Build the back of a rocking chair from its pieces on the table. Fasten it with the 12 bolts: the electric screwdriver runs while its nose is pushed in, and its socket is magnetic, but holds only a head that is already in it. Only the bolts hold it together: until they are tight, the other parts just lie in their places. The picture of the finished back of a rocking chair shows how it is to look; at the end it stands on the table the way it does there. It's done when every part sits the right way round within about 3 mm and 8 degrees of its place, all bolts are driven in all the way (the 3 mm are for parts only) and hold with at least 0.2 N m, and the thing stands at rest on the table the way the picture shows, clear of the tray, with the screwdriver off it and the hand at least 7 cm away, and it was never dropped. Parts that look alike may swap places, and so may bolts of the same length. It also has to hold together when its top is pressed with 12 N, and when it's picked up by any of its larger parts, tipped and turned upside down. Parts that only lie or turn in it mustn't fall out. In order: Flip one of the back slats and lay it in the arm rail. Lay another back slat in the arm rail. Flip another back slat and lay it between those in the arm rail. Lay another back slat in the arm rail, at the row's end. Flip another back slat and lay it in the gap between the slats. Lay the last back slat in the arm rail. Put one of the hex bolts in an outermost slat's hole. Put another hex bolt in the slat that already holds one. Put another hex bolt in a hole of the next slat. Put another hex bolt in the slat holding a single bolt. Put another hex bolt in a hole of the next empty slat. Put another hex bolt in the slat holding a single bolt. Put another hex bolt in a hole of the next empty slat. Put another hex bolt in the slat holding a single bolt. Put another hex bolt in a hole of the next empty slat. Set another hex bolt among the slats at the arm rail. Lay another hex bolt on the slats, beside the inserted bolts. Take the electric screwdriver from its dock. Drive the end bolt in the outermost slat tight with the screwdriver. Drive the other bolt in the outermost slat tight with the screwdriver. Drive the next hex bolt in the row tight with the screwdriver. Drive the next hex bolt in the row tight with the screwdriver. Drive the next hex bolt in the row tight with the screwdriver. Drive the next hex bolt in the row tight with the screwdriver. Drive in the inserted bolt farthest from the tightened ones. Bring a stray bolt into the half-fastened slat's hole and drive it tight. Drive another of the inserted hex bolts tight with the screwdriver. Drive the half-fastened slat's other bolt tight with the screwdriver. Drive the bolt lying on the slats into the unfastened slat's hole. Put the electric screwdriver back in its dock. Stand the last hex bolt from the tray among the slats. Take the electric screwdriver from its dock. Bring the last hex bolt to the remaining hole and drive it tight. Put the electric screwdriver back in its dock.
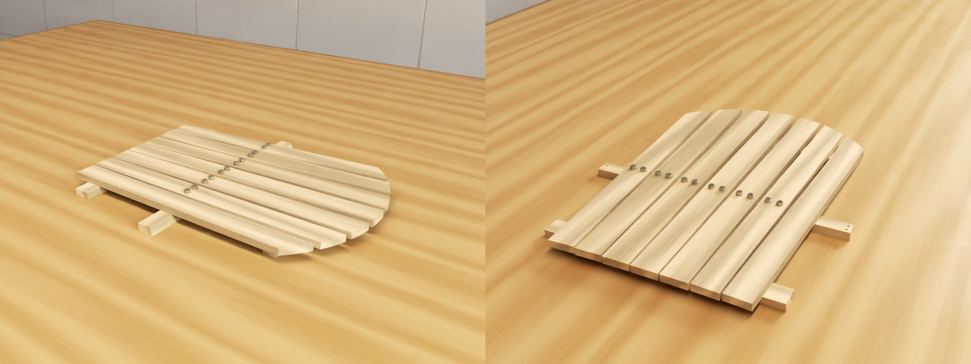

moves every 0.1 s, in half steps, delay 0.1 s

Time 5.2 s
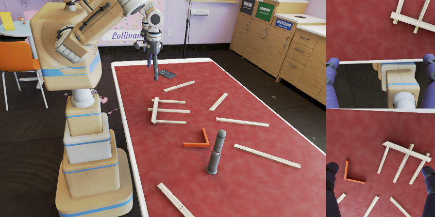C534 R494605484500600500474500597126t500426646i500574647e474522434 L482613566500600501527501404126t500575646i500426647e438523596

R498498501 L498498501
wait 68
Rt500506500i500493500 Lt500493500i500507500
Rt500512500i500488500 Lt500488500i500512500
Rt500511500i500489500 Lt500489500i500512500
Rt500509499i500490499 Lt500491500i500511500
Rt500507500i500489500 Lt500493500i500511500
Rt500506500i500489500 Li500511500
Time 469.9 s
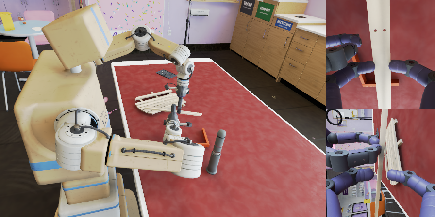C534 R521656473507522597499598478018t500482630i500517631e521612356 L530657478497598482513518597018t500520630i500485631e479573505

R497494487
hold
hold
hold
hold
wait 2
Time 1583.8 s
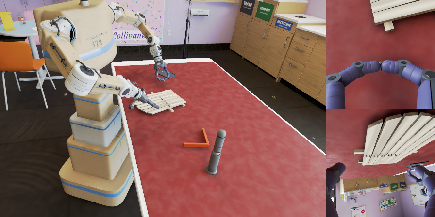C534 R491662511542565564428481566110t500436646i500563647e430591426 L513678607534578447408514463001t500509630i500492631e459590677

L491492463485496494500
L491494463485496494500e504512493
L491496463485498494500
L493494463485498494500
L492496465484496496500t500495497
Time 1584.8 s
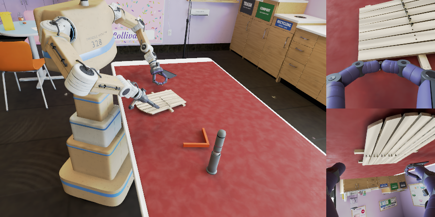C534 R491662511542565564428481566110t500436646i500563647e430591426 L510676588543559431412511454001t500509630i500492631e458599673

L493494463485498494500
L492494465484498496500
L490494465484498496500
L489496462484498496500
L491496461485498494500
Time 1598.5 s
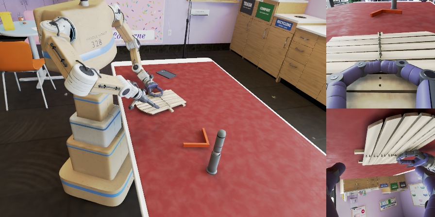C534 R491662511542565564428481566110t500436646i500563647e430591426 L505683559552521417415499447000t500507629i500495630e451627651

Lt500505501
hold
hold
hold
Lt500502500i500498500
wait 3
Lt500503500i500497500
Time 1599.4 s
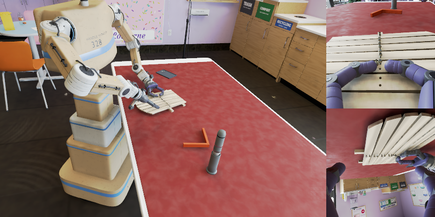C534 R491662511542565564428481566110t500436646i500563647e430591426 L505683559552521417415499447011t500514630i500487631e451627651

hold
hold
hold
L498496501
L494490507
L491484512
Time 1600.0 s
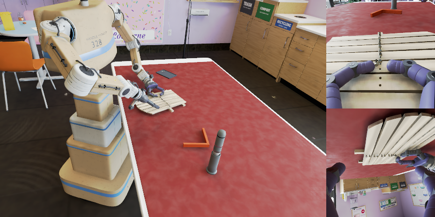C534 R491662511542565564428481566110t500436646i500563647e430591426 L505683559552521417415499447016t500517630i500484631e451626651

L490480514
L493482511
L494488507
hold
L498496500
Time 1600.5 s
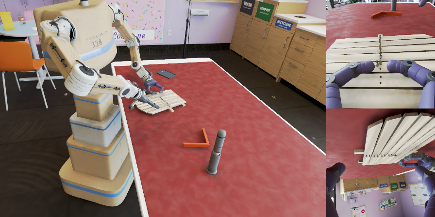C534 R491662511542565564428481566110t500436646i500563647e430591426 L503679562552521417415499447016t500517630i500484631e451624656

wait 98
Lt500501500i500499499
L498488501502500499500
L500478502505502495500t500504500i500496500
L501468502518504488500t500506500i500493500
L506466501530508479500t500504500i500495500
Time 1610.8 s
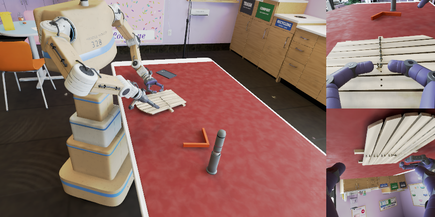C534 R491662511542565564428481566110t500436646i500563647e430591426 L503677562551522417415503448021t500519630i500482630e451623657

L508474502547514469500t500513502i500486502e538458522
L511480505560520458500t500503500i500497500
L513486505567526455500t500510502i500487506
L511490505569532456500t500507503i500490509
L512490503570538458500t500512510i500483514
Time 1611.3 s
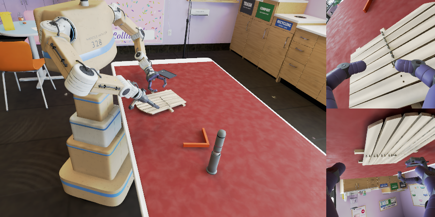C534 R491662511542565564428481566110t500436646i500563647e430591426 L506672563550542424417547471040t500528631i500472632e459613662

L512490503570540460500t500511510i500490506
L512490503569544464500t500513511i500487506e556460481
L510490502566548467500t500507505i500501501
L512490501568554470500t500507503i500490503
L512494501566556475500t500511500i500489501
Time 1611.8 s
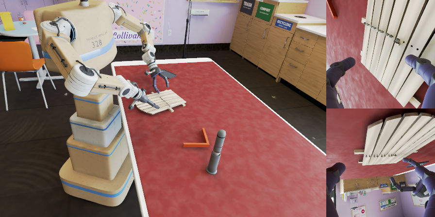C534 R491662511542565564428481566110t500436646i500563647e430591426 L510671565543570443447571546077t500547645i500454645e472603659

L514494502566560477500t500524501i500476501
L514494503562562483500t500521501i500480500
L514492503561566487500t500514501i500484500e562448419
L512492503560568490500t500506500
L512492503557570496500t500505499
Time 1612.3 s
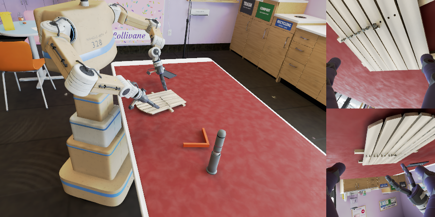C534 R491662511542565564428481566110t500436646i500563647e430591426 L514670566533588467502535594126t500572647i500427647e487592644

L510494502553570501500t500502499
L510494501552572505500
L510494501550574506500
L510494502545568511500
L508494502538560512500e506464413
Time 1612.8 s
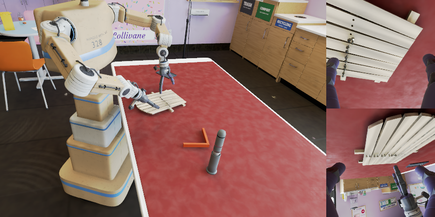C534 R491663511542565564428481566110t500436646i500563647e430591426 L518669567520598491557496582126t500575646i500425647e495582622

L504496501526546511500e502464428
L504496501517530506500
L502496500509516504500
hold
hold
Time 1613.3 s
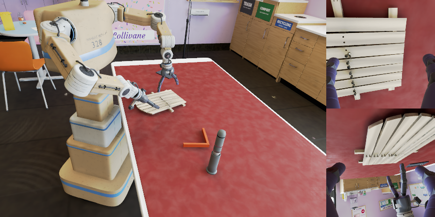C534 R491662511542565564428481566110t500436646i500563647e430591426 L519668568511599508584486553126t500575646i500425647e496575607

hold
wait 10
L498504501
L496514501
L495526503
L497534503499500498500
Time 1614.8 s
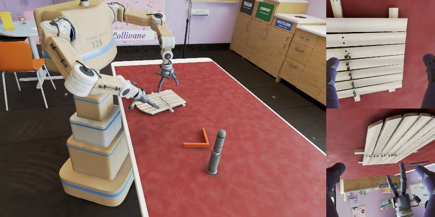C534 R491662511542565564428481566110t500436646i500563647e430591426 L519670568511599508584486553126t500575646i500425647e496576606

L498534501
L496528501
L496518501
L498510501
hold
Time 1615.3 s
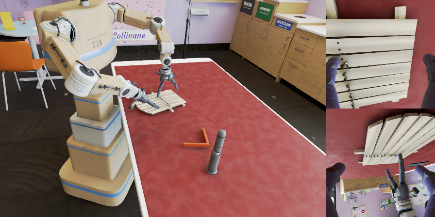C534 R491662511542565564428481566110t500436646i500563647e430591426 L519678568512599508584486553126t500575646i500425647e495581605

hold
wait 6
L497498503
hold
hold
hold
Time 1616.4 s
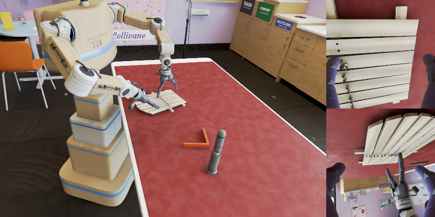C534 R491662511542565564428481566110t500436646i500563647e430591426 L519679568512599508584486553126t500575646i500425647e495582606

hold
hold
hold
hold
hold
hold
hold
L498496501
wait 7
L499496504
L501496504
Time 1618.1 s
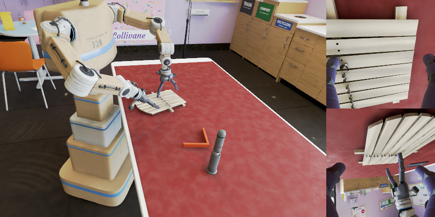C534 R491662511542565564428481566110t500436646i500563647e430591426 L519679568512599508584486553126t500575646i500425647e495582606

L503498505
L505498505
L505498505
L507496506
L506498508
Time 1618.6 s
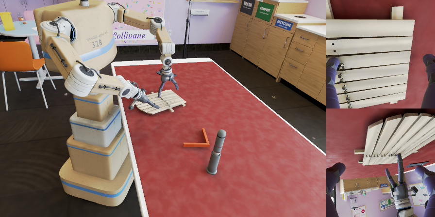C534 R491662511542565564428481566110t500436646i500563647e430591426 L520679569512599508584486553126t500575646i500425647e495582606

L506498508
L505498505
L505496503
L505496503
L505496503
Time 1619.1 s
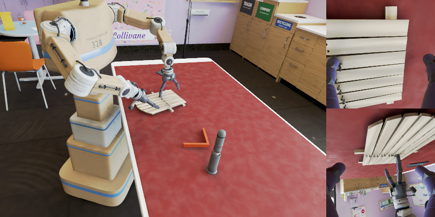C534 R491662511542565564428481566110t500436646i500563647e430591426 L523679570512599508584486553126t500575646i500425647e495582606

L505498503
L505498503
L507498504
L508496502
L506496500
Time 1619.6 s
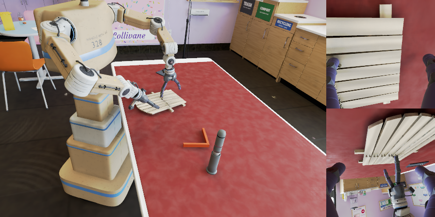C534 R491662511542565564428481566110t500436646i500563647e430591426 L525679570512599508584486553126t500575646i500425647e495582606

L504498499
L504498501
L504496501
hold
hold
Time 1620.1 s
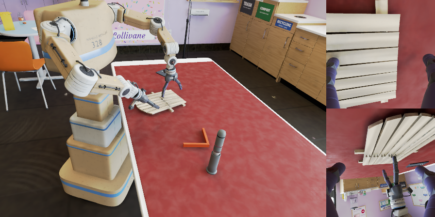C534 R491662511542565564428481566110t500436646i500563647e430591426 L527679570512599508584486553126t500575646i500425647e495582605

hold
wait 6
L495496503
L491494504
L489476503
L489458501
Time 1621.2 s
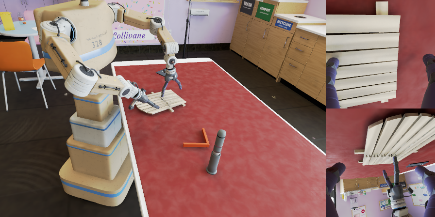C534 R491663511542565564428481566110t500436646i500563647e430591426 L526678570512599508584486553126t500575646i500425647e495581605

L491450502
L493454502
L495470503
L497488503
hold
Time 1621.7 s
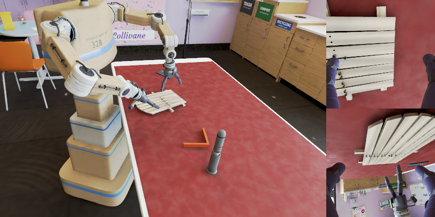C534 R491662511542565564428481566110t500436646i500563647e430591426 L524668570512599507584486553126t500575646i500425647e496575608

hold
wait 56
Lt500497500i500504500
L496498499498490500500t500494500i500506500
L493500496496478499500t500491500i500508499
L486506490494460500500t500488500i500510499
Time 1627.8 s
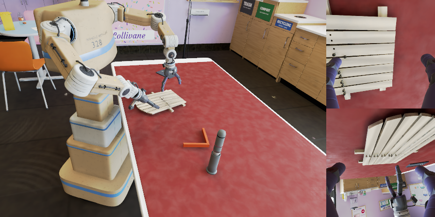C534 R491662511542565564428481566110t500436646i500563647e430591426 L525669570512599507582486555126t500572646i500429647e496575608

L481510485491442502500t500490500i500511499e496516484
L478514482489424501500t500492500i500512500
L476514480489414501500t500495500i500512500
L474516479489408501500t500495500i500513500e494522482
L476514480491408502500t500495500i500512498
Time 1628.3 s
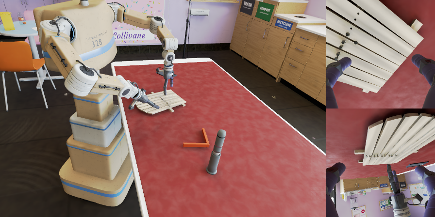C534 R491663511542565564428481566110t500436646i500563647e430591426 L520672565507600505531493595092t500556646i500448646e495581606

L476514480491408502500t500493500i500512492
L476514480491408502500t500492500i500513487e495518486
L476514481493414504500t500492499i500512487
L480510482495424505500t500492495i500511491
L485506488495442503500t500492492i500510496
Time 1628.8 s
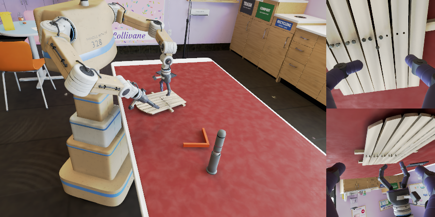C534 R491662511542565564428481566110t500436646i500563647e430591426 L514677560501600502452499588061t500545646i500468633e493586603

L487504493498460501500t500491489i500509498
L492502498498478501500t500488488i500513499
Lt500490492i500512500
L498496501500500500500t500492495i500507500
L498496501t500495499i500505500
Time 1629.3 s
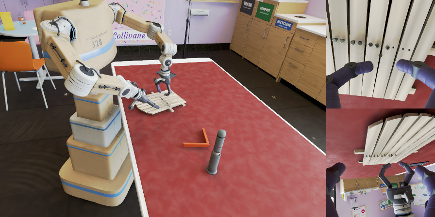C534 R491662511542565564428481566110t500436646i500563647e430591426 L512678558500600500431500572029t500529631i500484631e492589602

Lt500495500i500503500
Lt500491500
Lt500497499i500502499
Lt500494498i500508496
Lt500490495i500516491
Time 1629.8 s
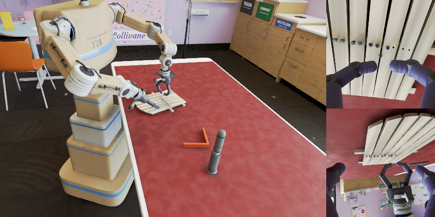C534 R491662511542565564428481566110t500436646i500563647e430591426 L512678558500600500431500573017t500521630i500488630e492589602

Lt500485492i500521485
Lt500487493i500516489
Lt500500504i500488507
hold
hold
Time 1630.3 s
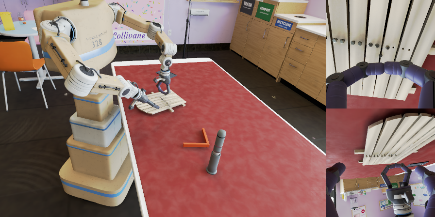C534 R491662511542565564428481566110t500436646i500563647e430591426 L512678558500600500431500573000t500512627i500496626e492589602

hold
hold
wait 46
L497500503
L497514503
L500526502
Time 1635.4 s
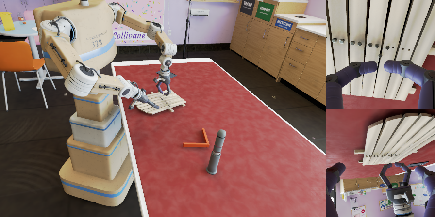C534 R491662511542565564428481566110t500436646i500563647e430591426 L512679558500600500431500573009t500513630i500488631e492589602

L500524500
L498518501
L498514501
L500512502
hold
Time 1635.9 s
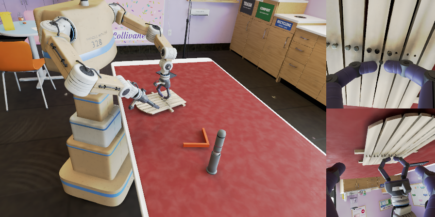C534 R491662511542565564428481566110t500436646i500563647e430591426 L512684558500600500431500573009t500513630i500488631e491592600

L497500503
hold
hold
hold
hold
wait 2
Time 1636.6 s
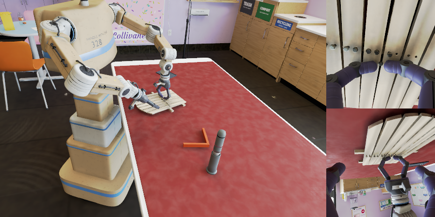C534 R491662511542565564428481566110t500436646i500563647e430591426 L512686558500600500431500573009t500513630i500488631e491593600

hold
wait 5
Lt500494500i500505500
hold
Li500505500
Lt500496500i500505500
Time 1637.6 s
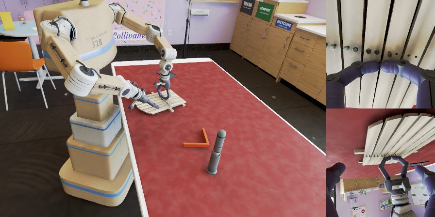C534 R491662511542565564428481566110t500436646i500563647e430591426 L512685558500600500431500573001t500508630i500491631e491593600

L498498501t500500499i500503498
Lt500497498i500506496
Lt500497498i500506497
hold
hold
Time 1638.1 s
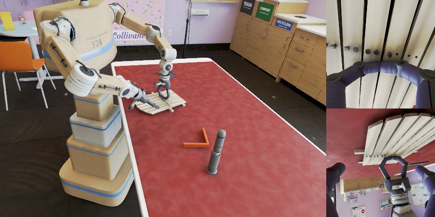C534 R491663511542565564428481566110t500436646i500563647e430591426 L512686558500600500431500573000t500506629i500494630e491593600

hold
hold
hold
Lt500497499
Li500504498
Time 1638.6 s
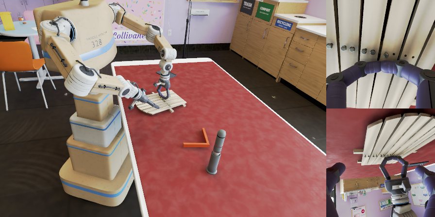C534 R491662511542565564428481566110t500436646i500563647e430591426 L512686558500600500431500573000t500507629i500495630e491593600

hold
hold
hold
Lt500497499
hold
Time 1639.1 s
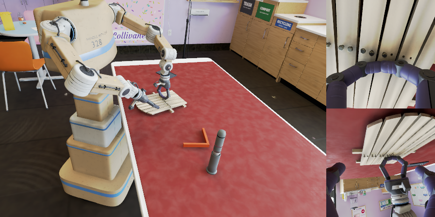C534 R491662511542565564428481566110t500436646i500563647e430591426 L512686558500600500431500573000t500506629i500496630e491593600

hold
Li500504498
hold
hold
hold
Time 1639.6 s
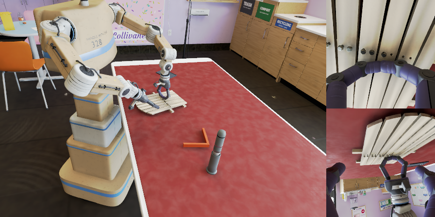C534 R491662511542565564428481566110t500436646i500563647e430591426 L512686558500600500431500573000t500505630i500496630e491593600

hold
hold
hold
hold
hold
